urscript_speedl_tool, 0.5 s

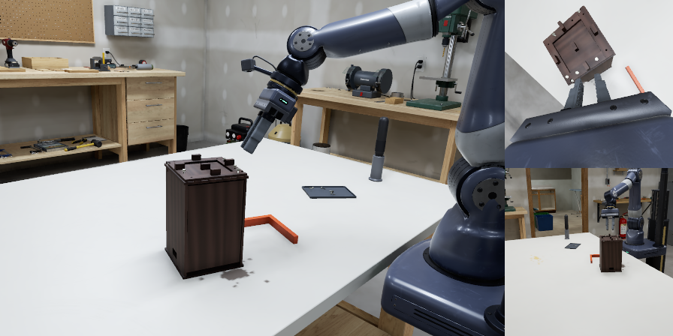R 4 196 810, -47 87 -16, -18 9 98, 24. Base. Camera 436, 2 29 96, 100 -6 0

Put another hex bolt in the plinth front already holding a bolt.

speedl(in_tool([-0.098, 0.128, -0.009, -0.39, -0.30, 0.90]), a=5)
rq_move(200)
set_base([0.000, 0.000, 0.000])
